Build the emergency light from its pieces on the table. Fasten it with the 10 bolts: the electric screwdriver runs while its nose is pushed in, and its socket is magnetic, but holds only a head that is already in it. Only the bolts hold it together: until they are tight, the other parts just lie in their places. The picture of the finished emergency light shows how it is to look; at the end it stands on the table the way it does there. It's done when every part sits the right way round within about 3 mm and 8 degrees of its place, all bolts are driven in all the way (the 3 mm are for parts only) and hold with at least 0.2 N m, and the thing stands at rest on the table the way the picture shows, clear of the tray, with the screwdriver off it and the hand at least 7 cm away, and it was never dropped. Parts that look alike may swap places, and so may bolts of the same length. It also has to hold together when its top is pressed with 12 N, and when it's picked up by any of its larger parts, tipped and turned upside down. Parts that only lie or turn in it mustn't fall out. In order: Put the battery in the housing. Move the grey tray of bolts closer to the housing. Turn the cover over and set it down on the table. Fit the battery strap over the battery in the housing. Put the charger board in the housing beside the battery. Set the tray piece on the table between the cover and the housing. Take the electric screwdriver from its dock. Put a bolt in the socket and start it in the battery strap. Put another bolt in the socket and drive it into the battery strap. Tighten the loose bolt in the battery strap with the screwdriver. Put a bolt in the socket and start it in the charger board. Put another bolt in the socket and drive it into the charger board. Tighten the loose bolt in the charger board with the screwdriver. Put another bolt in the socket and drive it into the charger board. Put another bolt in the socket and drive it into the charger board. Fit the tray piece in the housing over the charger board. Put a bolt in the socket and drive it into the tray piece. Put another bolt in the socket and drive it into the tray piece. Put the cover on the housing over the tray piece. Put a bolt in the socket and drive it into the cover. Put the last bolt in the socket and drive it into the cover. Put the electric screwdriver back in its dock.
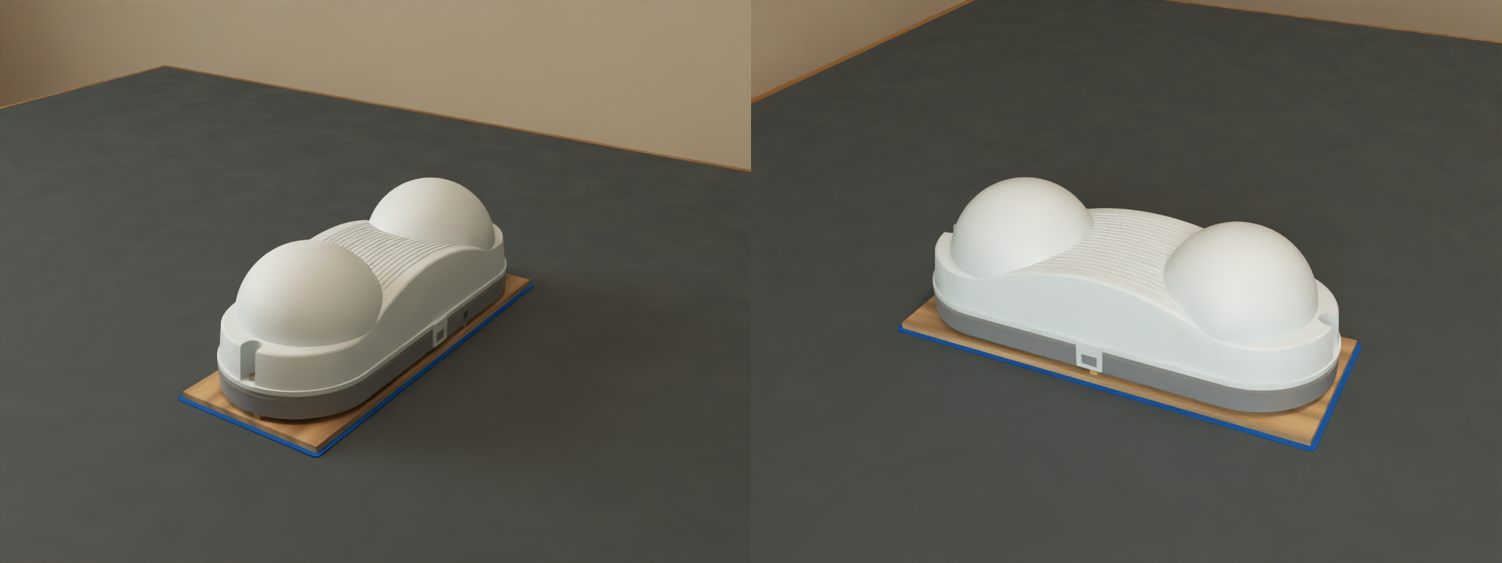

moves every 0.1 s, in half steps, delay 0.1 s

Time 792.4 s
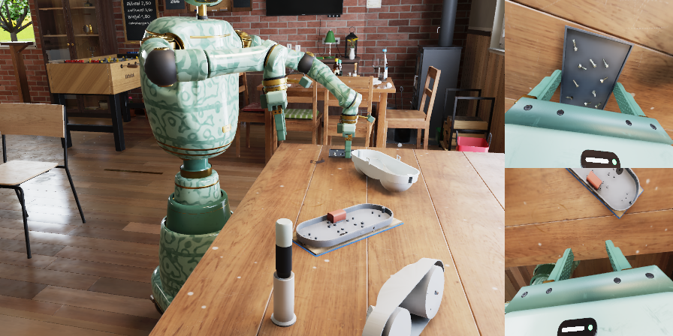C518 R520573544515598491489493401060e446520520 L590624670498600500483499401096e555538726

L417492441
L417492441500502500500e509500474
L415490441
L416488443499502502500
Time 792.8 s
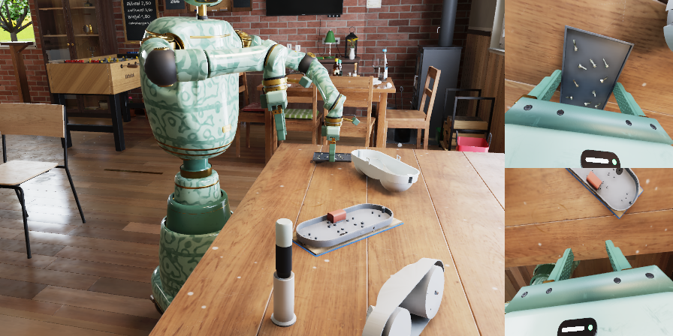C518 R520573544516598491489493401060e446521520 L574624659498600500482500402096e556539722

L417488441499504502500
L415492441
L414492443
L415492441
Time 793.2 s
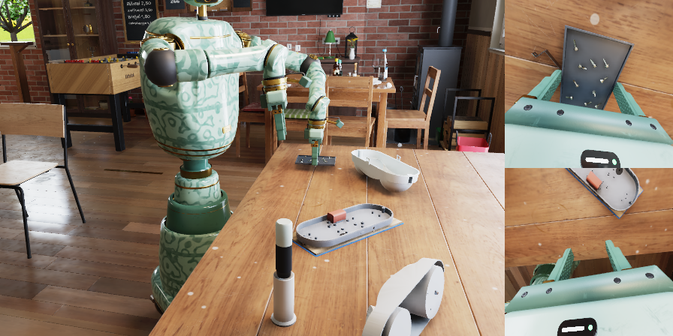C518 R520573544516598491489493401060e446521520 L556623647498600500481500402096e557541713

L419492442500502500500
L424492445500504500500
L434492454
L449492467498502501500
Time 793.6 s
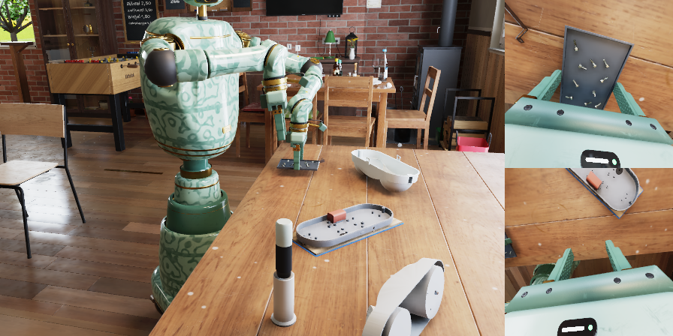C518 R520573544515598491489493401060e446521520 L539623635498600501480500402096e557543699

L466494480
L484494491
hold
hold
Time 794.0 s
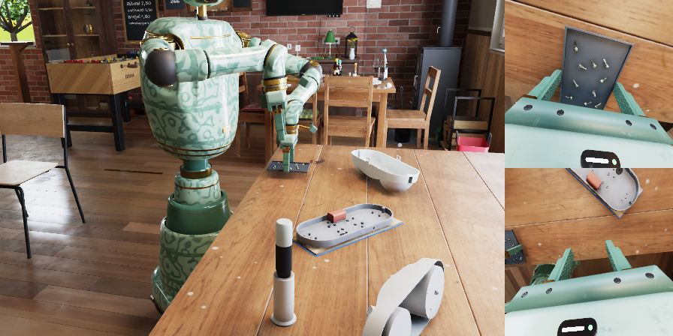C518 R520573544516598491489493401060e446521520 L531623630497600500479499402096e556545693

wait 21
L498494499
L498496499
L498502501
L498508501
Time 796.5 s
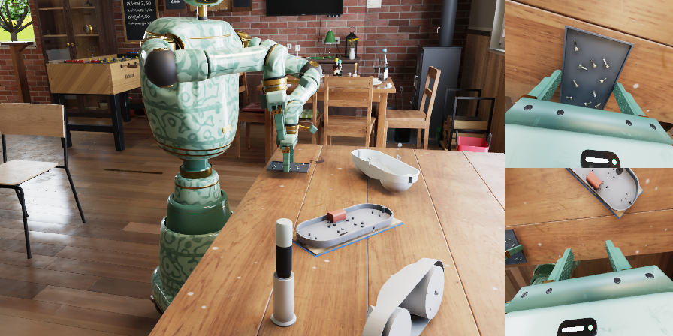C518 R520573544516598491489493401060e446521520 L531623629497600500479499402096e556545693

L498512501
L498512501
L498512501
L498508501
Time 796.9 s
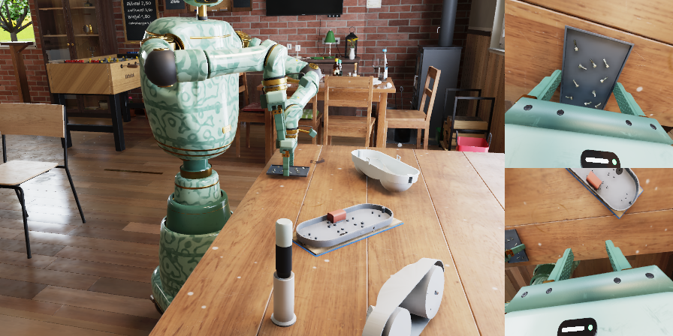C518 R520573544516598491489493401060e446521520 L531627630497600500479499402096e555547693

L498502501
L499498502
hold
hold
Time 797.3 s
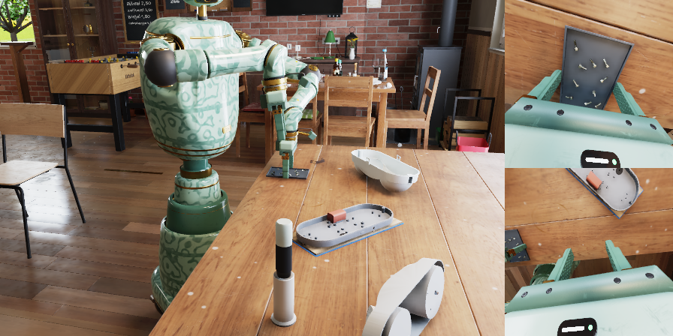C518 R520573544516598491489493401060e446521520 L531629630497600500479499402096e554549693

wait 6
L498496499
L498498499
L498500499
L499502502
L498502501500498500500
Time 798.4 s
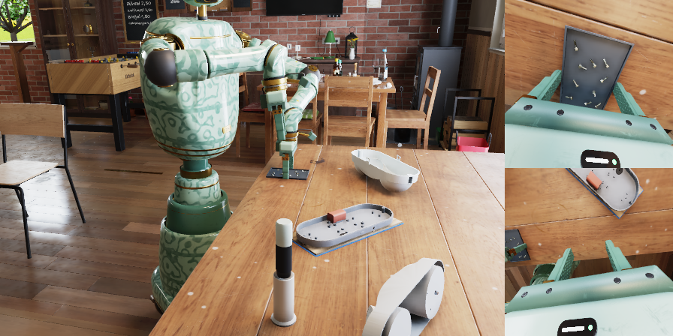C518 R520573544516598491489493401060e446521520 L531630630497600500479499402096e554550693

L498500501
L498492501
hold
L500494500
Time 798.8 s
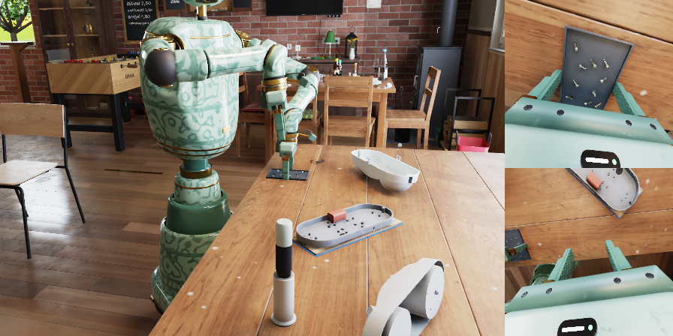C518 R520573544516598491489493401060e446521520 L531630630497600500480499402096e554550693

hold
L500494500500502500500
hold
hold
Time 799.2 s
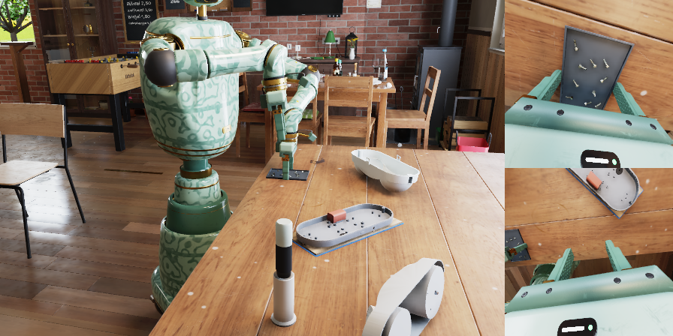C518 R520573544516598491489493401060e446521520 L531630630497600500479499402096e554550693

hold
hold
L498498501500498500514
hold
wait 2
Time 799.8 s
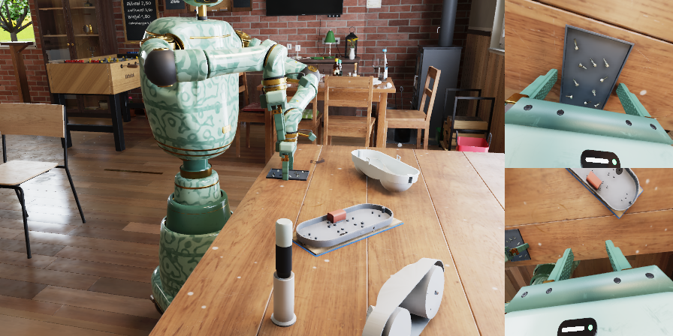C518 R520573544516598491489493401060e446521520 L531630630497600500480499402110e554550693

hold
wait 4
L500494500
L498484499
L500472500
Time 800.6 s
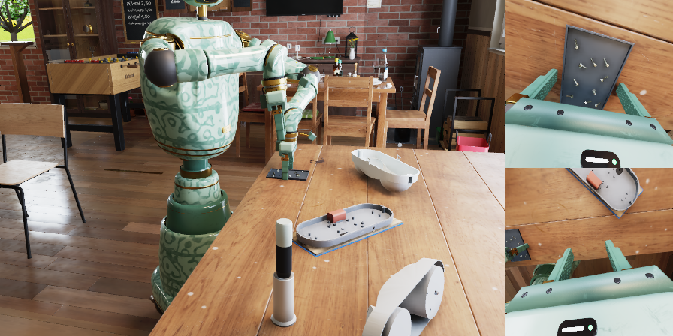C518 R520573544516598491489493401060e446521520 L531629630497600500480499402110e554549693

L499462502
L499450502
L500444500
L499446498
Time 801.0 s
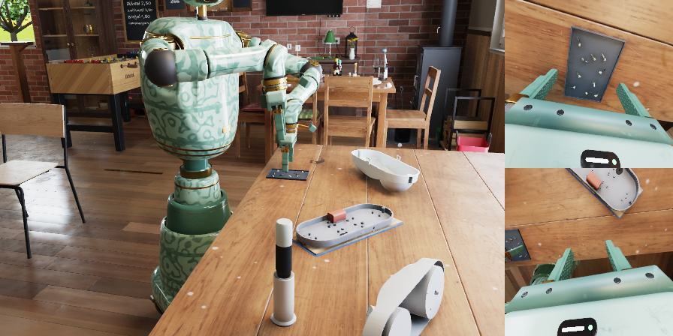C518 R520573544516598491489493401060e446521520 L531619630497600500480499402110e557542694

L498462499
L500482500
hold
hold
